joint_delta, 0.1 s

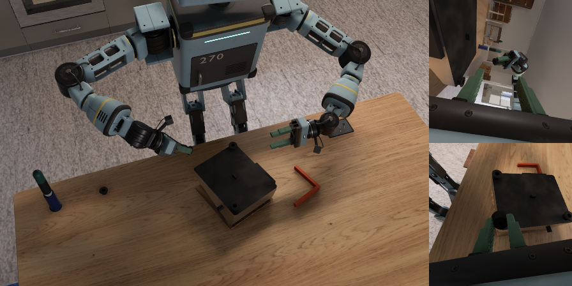R joints 104 75 -100 114 128 -53 82, 400 -246 986, 0 73 -69, 88 33 35, 22. L joints 78 47 -83 94 -11 42 -16, 474 61 1001, 0 -100 -5, 0 -5 100, 56. Torso joints 472. Base. Camera 1402 -428 2300, -59 17 -79, 31 95 -2

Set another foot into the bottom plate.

R448443523478588572502479 L474482520483516511473500
